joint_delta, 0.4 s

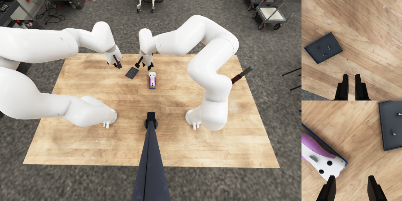R joints 73 26 -34 108 18 52 -106, 461 42 115, 0 0 -100, 68 73 0, 50. L joints 29 -20 -15 145 -11 54 -127, 413 260 185, 4 5 -100, -54 84 2, 10. Camera -104 1 782, 36 0 -93, 1 -100 0

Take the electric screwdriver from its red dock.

R534355416638418489573500 L506651564505441329700500
